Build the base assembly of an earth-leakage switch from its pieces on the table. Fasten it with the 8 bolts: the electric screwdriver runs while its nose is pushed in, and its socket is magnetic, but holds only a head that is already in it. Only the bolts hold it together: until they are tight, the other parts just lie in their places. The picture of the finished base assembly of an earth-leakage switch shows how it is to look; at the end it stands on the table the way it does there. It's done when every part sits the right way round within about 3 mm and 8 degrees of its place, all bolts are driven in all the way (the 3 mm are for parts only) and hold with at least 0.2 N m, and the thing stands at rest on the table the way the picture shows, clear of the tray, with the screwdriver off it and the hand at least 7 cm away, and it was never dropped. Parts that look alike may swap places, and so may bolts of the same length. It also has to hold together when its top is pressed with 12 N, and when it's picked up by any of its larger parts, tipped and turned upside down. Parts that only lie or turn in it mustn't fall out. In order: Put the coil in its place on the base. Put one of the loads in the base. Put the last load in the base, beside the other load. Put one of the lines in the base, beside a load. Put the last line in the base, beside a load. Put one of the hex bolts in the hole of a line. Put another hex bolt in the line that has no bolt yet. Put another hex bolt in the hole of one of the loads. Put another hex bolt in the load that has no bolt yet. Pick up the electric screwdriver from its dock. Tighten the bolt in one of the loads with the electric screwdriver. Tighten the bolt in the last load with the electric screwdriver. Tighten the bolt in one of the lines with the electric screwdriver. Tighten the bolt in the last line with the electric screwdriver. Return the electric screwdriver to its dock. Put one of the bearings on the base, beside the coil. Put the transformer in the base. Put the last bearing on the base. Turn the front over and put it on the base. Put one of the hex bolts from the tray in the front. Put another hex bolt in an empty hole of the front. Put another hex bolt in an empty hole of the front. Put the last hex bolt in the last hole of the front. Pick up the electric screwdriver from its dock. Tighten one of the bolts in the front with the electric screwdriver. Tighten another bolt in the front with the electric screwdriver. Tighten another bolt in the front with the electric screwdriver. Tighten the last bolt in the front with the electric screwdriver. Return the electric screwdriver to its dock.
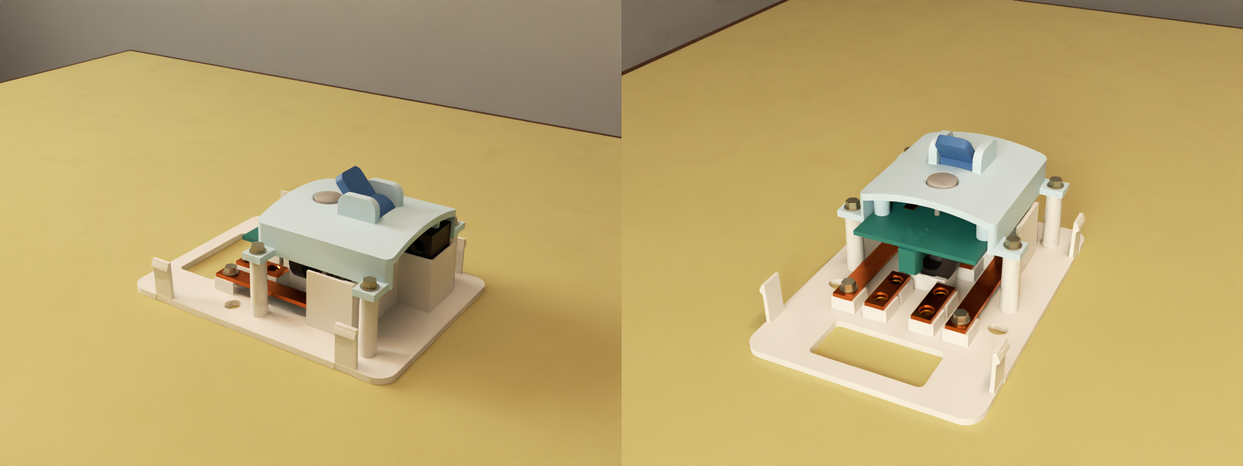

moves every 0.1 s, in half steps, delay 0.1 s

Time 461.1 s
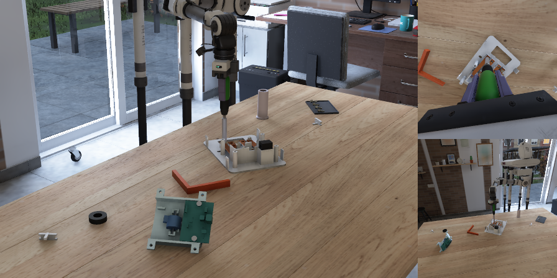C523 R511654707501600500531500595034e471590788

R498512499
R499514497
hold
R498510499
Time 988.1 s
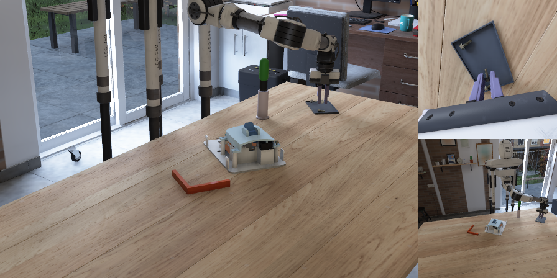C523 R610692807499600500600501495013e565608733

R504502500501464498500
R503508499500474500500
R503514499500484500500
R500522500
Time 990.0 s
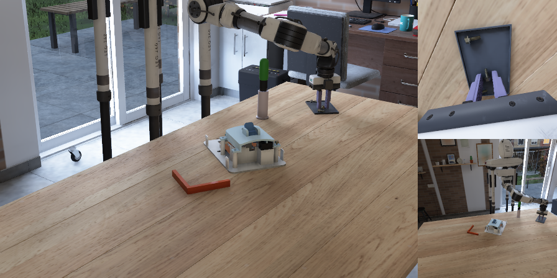C523 R611697807500600500598500521020e565610735

hold
R500494500
R500488500
R500480500
R500476500
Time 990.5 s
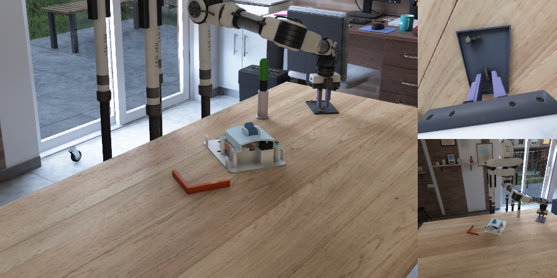C523 R611695807500600500598500521020e565609734

R502478501
R502484501
R500492500
hold
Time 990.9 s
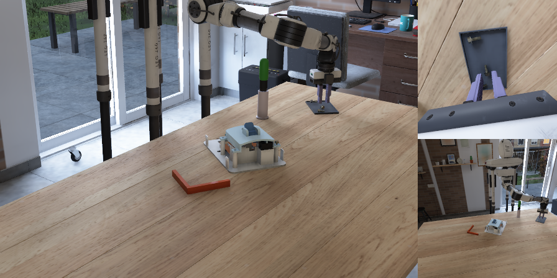C523 R611691807500600500598500521020e565607734

hold
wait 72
R500492500
R500480500
R500470500502506501500
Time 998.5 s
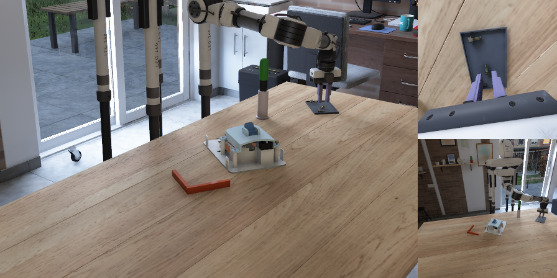C523 R611690807500600500598500521020e565607734

R501466498503514502500e494482490
R501474498508526502500
R501486498511536504500
R500496496514546508500
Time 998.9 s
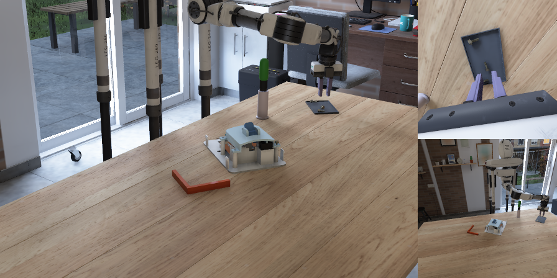C523 R611684807499600506600501503020e563605731

R500500496516556509500e477520480
R501500494516560512500
R501502494515558513500
R501502494516558516500
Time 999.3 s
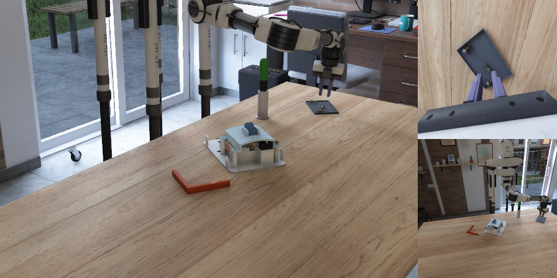C523 R611684806495598518592511462020e558610726

R503500495516558516500e475522483
R500500496514558520500
R501500494513556521500
R501500494515556522500e479520488
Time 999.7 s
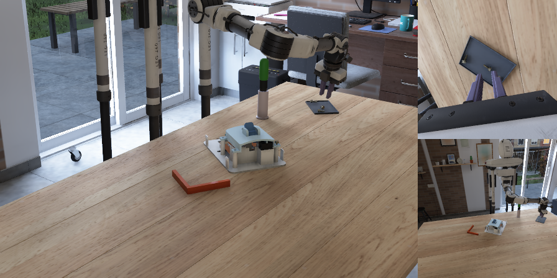C523 R611684805493595530569527433020e554614724

R500500496514556524500
R501500494512554528500
R501498494514554529500
R500498496513552530500
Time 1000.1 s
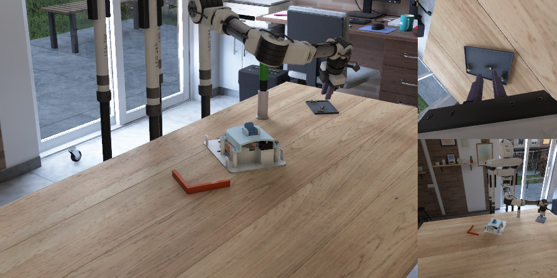C523 R612684804490589545524546414020e548620721

R501498494512552532500e485514494
R500500496511550534500
R501500494511550536500
R501498494510548538500e488512497
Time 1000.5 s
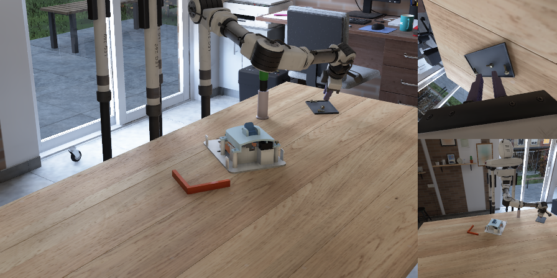C523 R612683802488582556478553418020e545624720

R501498494510546538500
R501498494509546540500
R501498494510546543500
R501498494509544544500e494506499
